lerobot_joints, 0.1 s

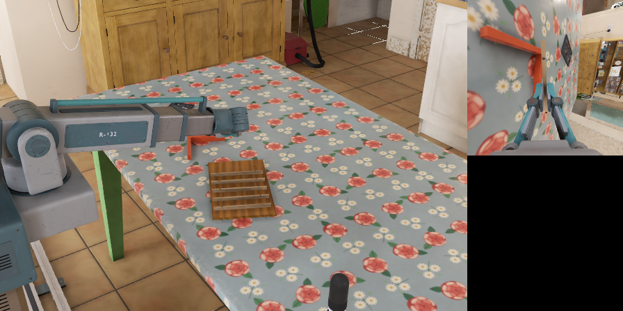R joints -2 77 72 73 60 -76 -3, 657 218 73, 8 84 -53, 12 52 85, 5. Torso joints 605. Base. Camera -121 -1232 914, 44 75 -50, 86 -52 -2
{"j1.pos": -2.3, "j2.pos": 76.6, "j3.pos": 71.7, "j4.pos": 73.1, "j5.pos": 60.0, "j6.pos": -76.5, "j7.pos": -3.4, "grip.pos": 5, "t1.pos": 605.0, "forward.pos": 0.0, "left.pos": 0.0, "turn_left.pos": 0.0}

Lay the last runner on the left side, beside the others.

{"j1.pos": -2.1, "j2.pos": 80.4, "j3.pos": 69.1, "j4.pos": 70.6, "j5.pos": 47.4, "j6.pos": -78.0, "j7.pos": 5.6, "grip.pos": 0, "t1.pos": 605.0, "forward.pos": 0.0, "left.pos": 0.2, "turn_left.pos": 0.0}
